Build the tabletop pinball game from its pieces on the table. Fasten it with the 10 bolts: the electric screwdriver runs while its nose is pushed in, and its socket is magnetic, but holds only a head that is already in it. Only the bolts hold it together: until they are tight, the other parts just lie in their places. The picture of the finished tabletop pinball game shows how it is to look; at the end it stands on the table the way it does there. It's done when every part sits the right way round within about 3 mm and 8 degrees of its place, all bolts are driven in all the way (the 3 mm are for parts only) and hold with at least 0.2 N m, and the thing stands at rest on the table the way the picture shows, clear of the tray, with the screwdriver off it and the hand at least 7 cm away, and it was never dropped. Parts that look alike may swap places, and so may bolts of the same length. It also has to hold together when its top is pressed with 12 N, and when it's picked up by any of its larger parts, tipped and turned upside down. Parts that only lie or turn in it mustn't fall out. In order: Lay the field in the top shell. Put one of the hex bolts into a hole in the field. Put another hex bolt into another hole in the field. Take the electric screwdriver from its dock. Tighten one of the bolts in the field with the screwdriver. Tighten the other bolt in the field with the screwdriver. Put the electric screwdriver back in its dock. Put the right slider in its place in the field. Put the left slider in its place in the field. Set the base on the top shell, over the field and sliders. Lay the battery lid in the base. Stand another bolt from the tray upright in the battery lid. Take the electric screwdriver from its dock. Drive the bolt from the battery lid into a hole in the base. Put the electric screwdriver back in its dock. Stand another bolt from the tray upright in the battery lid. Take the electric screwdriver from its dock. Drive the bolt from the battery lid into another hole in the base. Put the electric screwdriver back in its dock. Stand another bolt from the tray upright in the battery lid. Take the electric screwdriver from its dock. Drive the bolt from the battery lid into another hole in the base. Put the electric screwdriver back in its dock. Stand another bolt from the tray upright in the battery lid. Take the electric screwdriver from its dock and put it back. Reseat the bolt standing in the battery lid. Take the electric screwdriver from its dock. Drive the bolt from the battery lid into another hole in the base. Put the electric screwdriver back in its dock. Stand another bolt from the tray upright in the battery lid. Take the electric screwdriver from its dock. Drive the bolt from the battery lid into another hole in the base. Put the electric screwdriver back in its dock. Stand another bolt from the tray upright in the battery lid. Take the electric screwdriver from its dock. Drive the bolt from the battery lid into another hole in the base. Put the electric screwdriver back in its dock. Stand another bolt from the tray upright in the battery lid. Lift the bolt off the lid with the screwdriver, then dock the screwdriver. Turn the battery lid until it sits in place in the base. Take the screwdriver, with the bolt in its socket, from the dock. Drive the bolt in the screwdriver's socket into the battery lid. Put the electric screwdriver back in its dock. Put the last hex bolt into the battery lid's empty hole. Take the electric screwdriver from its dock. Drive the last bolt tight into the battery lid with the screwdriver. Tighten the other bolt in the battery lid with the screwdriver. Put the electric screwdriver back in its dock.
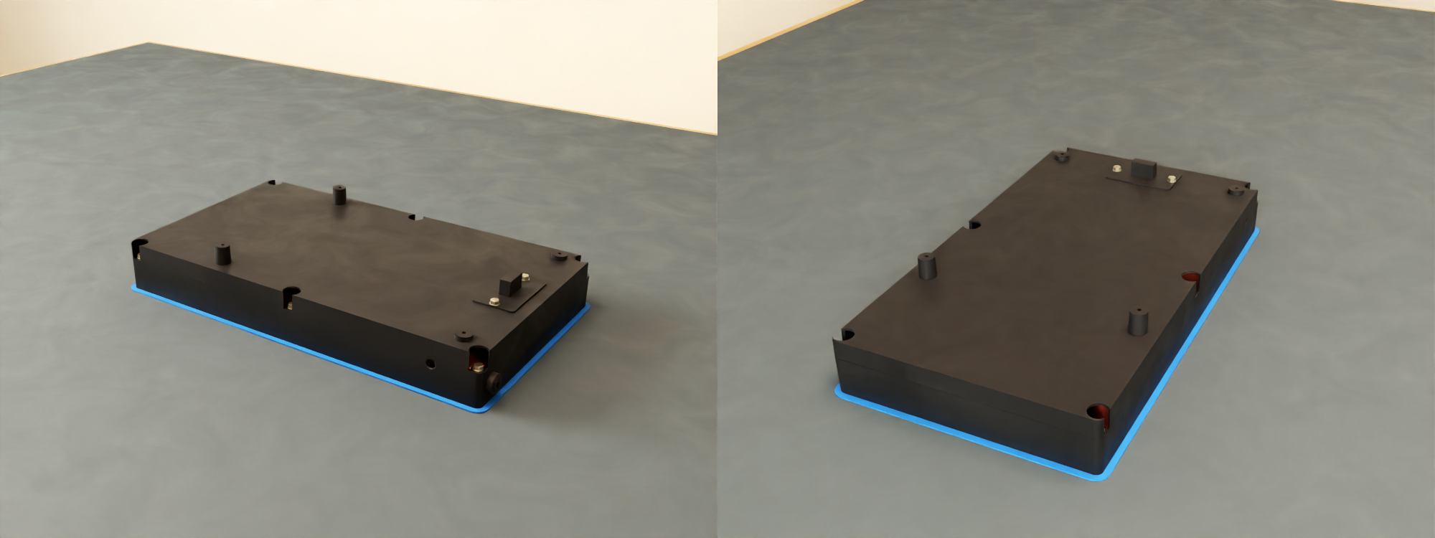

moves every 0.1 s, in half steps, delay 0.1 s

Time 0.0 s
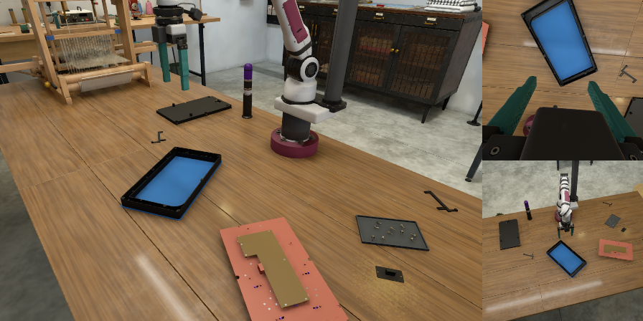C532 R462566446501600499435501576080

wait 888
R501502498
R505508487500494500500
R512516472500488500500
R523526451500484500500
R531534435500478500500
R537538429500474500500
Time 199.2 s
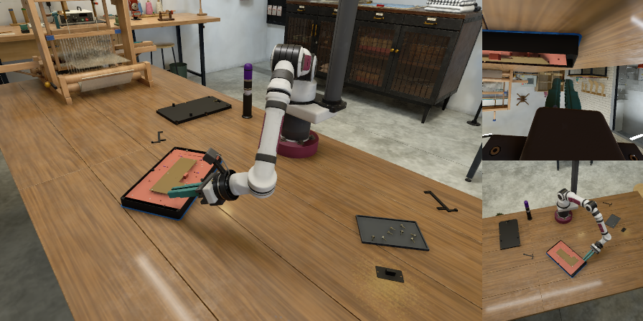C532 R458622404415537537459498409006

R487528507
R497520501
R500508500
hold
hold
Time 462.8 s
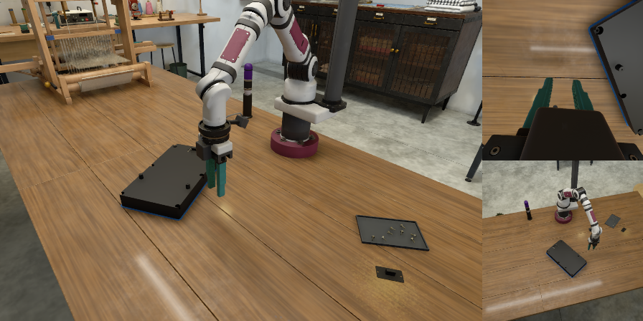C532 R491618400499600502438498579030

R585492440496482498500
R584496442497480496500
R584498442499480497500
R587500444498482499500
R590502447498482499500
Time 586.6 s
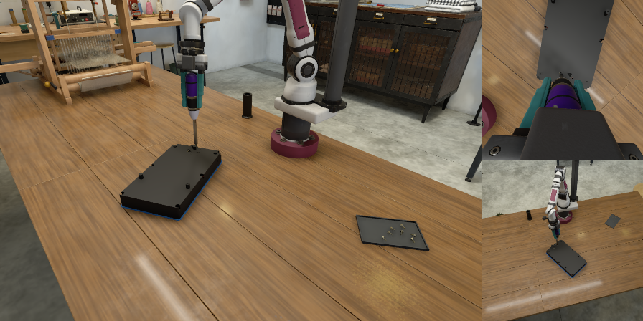C532 R468589466497598480402501521034

hold
hold
hold
hold
hold
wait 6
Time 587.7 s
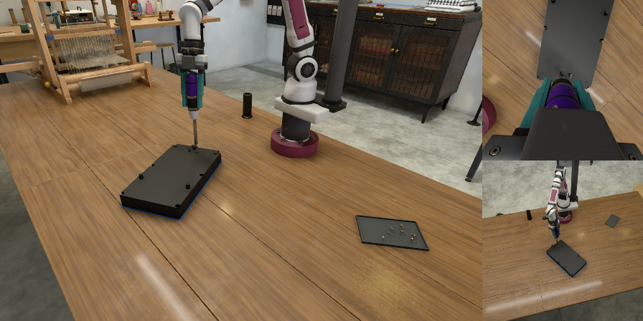C532 R468589466497598480402501521034

hold
hold
hold
hold
hold
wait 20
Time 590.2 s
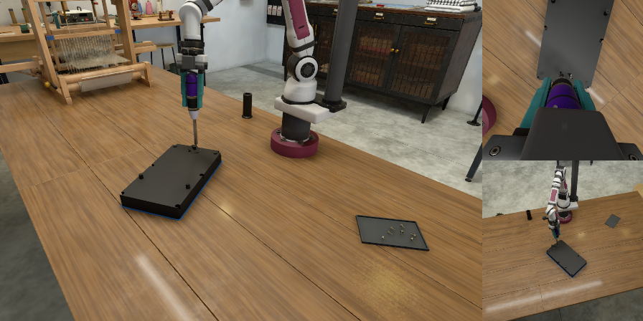C532 R468589466497598480402501521034

hold
hold
hold
hold
hold
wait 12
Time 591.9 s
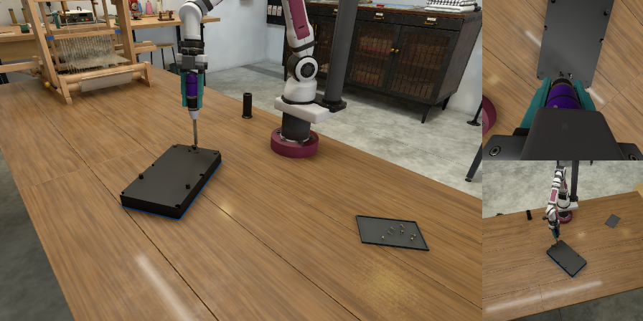C532 R468589466497598480402501521034

hold
hold
hold
hold
hold
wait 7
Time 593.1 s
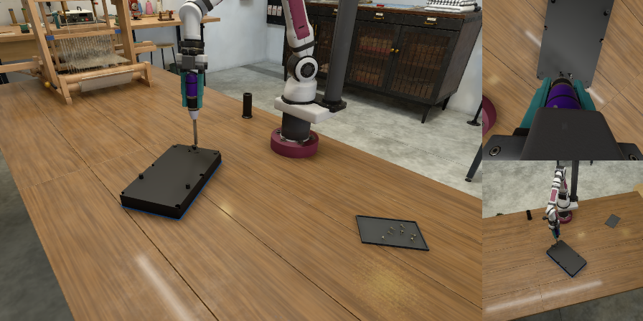C532 R468589466497598480402501521034

hold
hold
hold
hold
hold
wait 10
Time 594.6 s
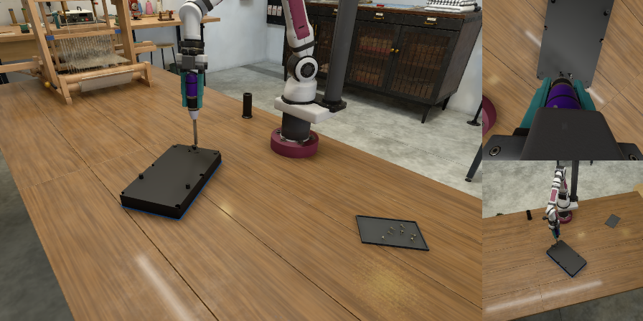C532 R468589466497598480402501521034

hold
hold
hold
hold
hold
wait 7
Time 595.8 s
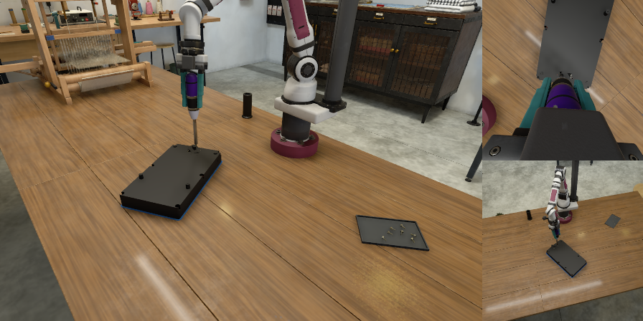C532 R468589466497598480402501521034

hold
hold
hold
hold
hold
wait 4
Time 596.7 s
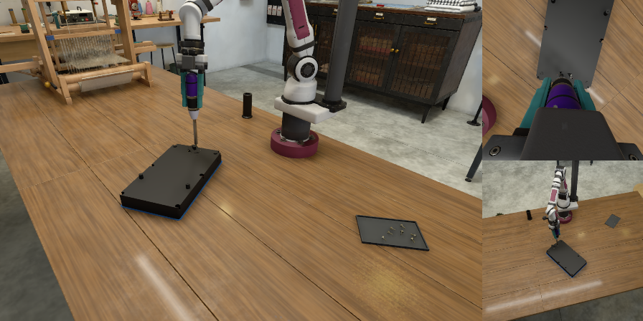C532 R468589466497598480402501521034

R511498501501498498500
R526496502503496495500
R549494501505494491500
R573492497506492485500
R569498497506492485500
R542516497
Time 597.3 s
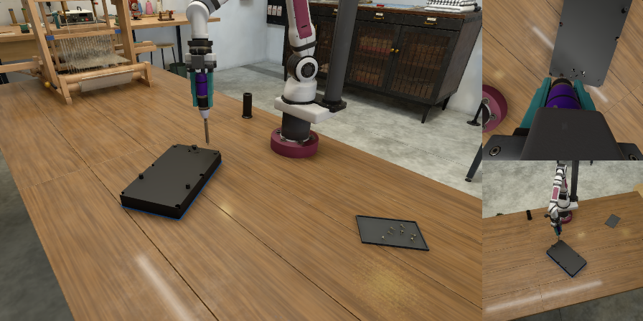C532 R478588466504598483402507517034

R519522498502498496500
hold
hold
hold
hold
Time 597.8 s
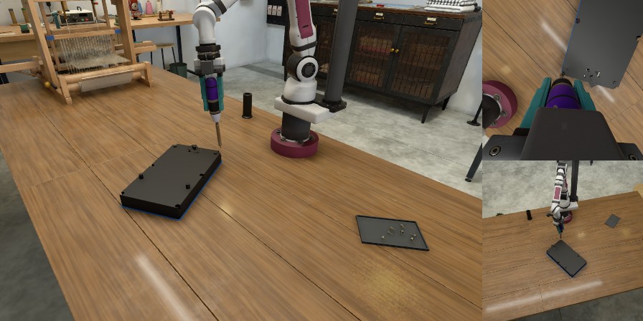C532 R484591465508599485402510515034

hold
hold
hold
hold
hold
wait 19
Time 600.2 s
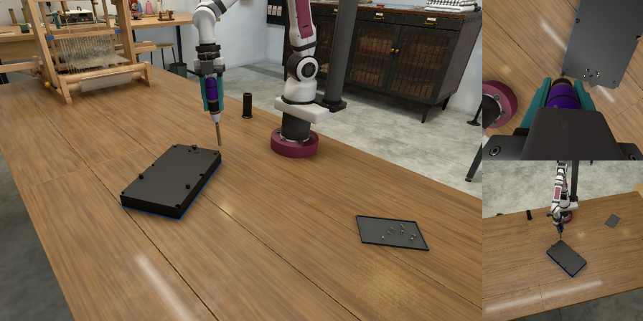C532 R484591465508599485402510515034

hold
hold
hold
hold
hold
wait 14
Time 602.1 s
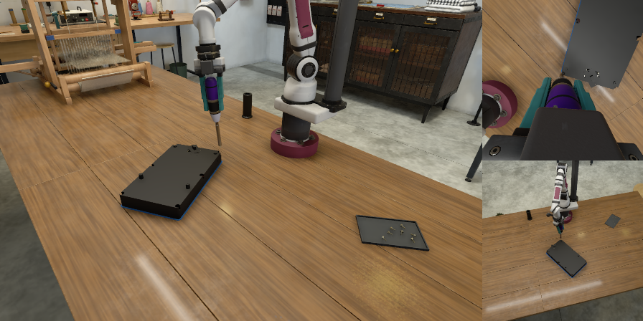C532 R484591465508599485402510515034

hold
hold
hold
hold
hold
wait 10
